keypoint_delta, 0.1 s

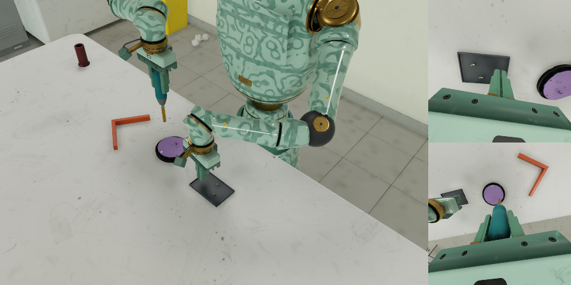R -151 627 856, 1 100 0, -72 0 69, 33. L -34 831 698, -1 100 2, -62 -2 78, 2. Camera 1630, 0 71 71, 100 0 0

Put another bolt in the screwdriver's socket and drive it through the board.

R536500473491499506506499492 L509490496482497515491501512
